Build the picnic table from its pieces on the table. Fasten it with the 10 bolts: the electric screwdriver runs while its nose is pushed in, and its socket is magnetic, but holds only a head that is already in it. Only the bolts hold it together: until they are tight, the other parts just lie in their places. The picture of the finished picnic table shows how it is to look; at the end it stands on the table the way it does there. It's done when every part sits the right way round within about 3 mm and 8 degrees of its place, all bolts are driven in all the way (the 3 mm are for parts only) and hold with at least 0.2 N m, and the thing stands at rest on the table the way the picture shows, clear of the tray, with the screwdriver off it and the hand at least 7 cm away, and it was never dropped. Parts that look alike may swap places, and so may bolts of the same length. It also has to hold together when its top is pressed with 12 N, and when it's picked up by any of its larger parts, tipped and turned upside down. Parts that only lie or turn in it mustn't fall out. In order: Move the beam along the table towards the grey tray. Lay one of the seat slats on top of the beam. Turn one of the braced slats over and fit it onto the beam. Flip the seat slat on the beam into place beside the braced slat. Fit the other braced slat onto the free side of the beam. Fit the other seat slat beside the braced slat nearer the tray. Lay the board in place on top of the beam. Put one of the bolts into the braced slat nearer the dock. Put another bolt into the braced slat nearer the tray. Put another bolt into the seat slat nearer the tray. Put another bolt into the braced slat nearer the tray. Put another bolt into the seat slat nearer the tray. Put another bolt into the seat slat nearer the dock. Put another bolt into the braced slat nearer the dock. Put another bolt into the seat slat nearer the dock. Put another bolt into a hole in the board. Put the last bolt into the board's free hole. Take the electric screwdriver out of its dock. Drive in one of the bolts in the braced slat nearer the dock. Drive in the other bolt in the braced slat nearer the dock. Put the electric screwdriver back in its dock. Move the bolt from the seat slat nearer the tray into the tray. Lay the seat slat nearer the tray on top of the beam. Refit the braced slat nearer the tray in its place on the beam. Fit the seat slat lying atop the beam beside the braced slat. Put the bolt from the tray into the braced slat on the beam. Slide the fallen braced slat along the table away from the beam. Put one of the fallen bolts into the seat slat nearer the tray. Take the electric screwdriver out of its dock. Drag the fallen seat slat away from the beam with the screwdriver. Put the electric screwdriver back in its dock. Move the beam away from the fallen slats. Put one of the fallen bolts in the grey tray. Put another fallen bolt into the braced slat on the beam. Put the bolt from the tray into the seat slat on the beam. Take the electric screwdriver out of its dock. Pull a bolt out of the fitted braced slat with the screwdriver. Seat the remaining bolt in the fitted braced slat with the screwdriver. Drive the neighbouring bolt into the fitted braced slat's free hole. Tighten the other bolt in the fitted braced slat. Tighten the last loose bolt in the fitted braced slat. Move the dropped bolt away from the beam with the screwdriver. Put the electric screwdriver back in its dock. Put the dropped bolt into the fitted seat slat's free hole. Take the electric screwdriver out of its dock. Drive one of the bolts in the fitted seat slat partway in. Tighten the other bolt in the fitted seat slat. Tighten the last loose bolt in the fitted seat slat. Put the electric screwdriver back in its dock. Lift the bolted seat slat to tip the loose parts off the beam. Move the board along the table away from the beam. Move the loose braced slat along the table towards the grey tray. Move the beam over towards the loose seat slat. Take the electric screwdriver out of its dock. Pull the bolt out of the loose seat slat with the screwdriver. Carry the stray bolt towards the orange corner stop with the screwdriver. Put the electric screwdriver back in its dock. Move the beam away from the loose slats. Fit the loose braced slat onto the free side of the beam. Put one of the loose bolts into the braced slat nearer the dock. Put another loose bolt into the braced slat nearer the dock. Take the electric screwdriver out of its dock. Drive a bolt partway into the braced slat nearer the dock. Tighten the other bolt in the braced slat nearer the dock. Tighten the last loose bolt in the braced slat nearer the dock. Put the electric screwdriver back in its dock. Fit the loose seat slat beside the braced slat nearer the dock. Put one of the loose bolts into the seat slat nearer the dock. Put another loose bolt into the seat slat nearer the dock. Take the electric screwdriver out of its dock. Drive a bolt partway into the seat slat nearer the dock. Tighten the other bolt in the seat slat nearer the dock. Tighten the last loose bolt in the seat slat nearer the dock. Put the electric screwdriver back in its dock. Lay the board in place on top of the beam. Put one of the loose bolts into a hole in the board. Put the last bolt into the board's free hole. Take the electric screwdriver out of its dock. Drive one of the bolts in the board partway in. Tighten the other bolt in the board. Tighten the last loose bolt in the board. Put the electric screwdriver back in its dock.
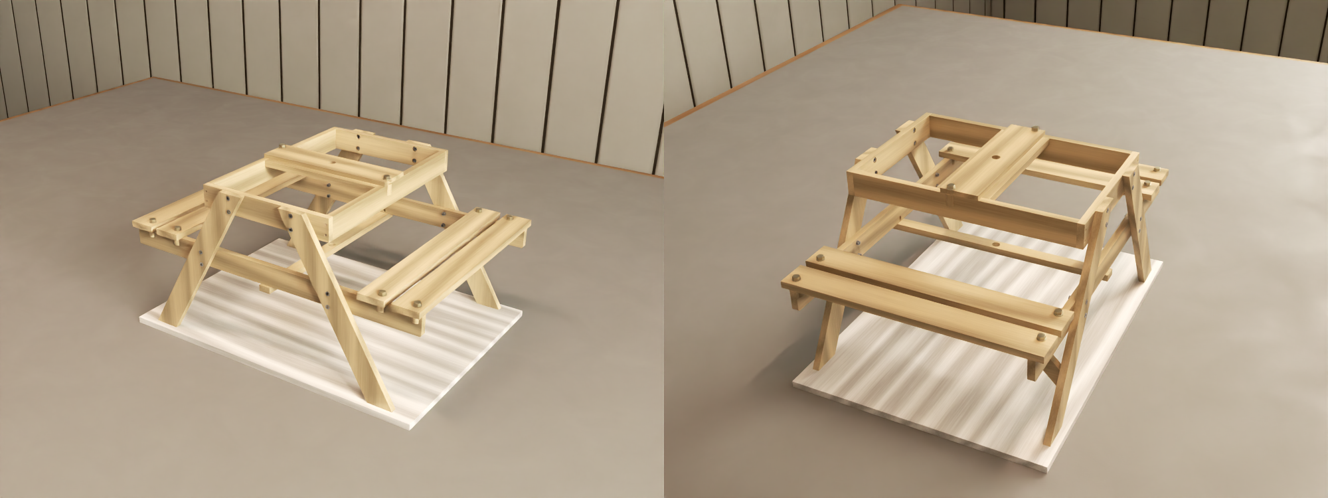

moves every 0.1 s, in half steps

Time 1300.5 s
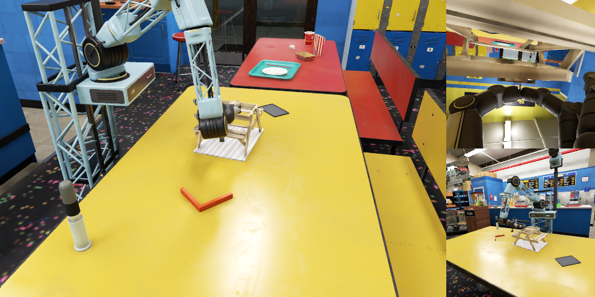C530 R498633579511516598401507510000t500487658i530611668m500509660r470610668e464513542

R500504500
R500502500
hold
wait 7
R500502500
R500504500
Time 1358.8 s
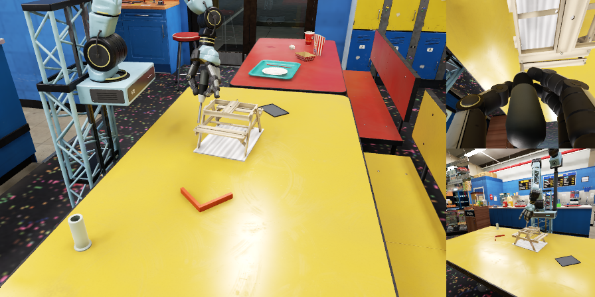C530 R475616583485593468586497450023t500479676i530520677m500526677r470595676e414461601

hold
hold
hold
hold
hold
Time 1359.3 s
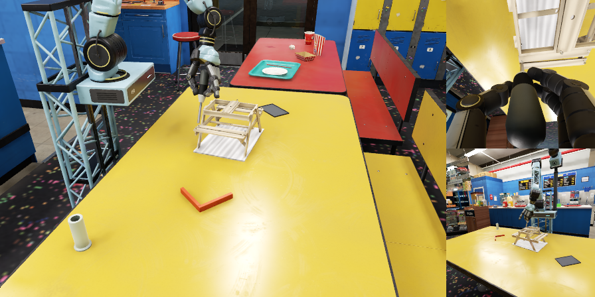C530 R475616583485593468586497450023t500479676i530520677m500526677r470595676e414461601

hold
hold
hold
hold
hold
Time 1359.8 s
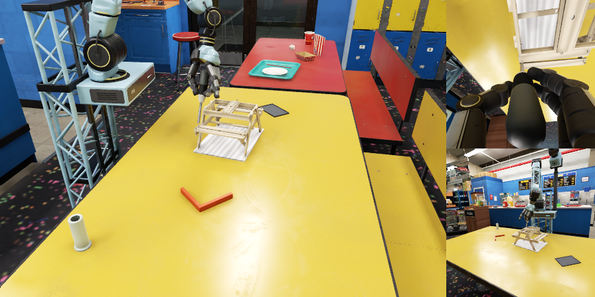C530 R475616583485593468586497450023t500479676i530520677m500526677r470595676e414461601

hold
hold
hold
hold
hold
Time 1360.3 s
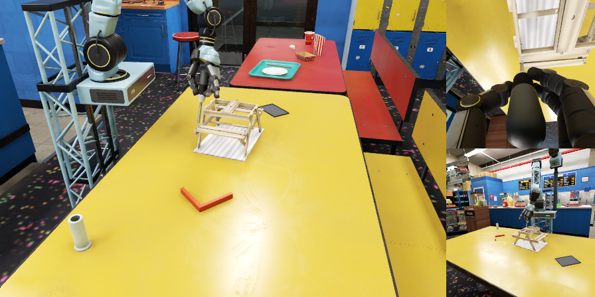C530 R475616583485593468586497450023t500479676i530520677m500526677r470595676e414461601

hold
hold
hold
hold
hold
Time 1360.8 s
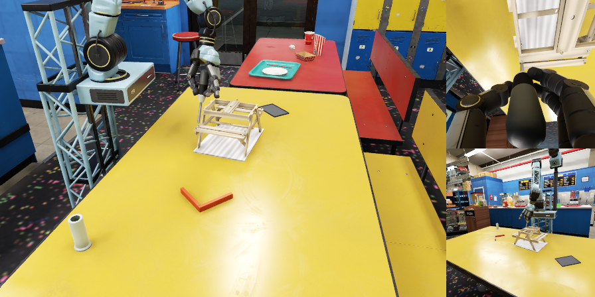C530 R475616583485593468586497450023t500479676i530520677m500526677r470595676e414461601

hold
hold
hold
hold
hold
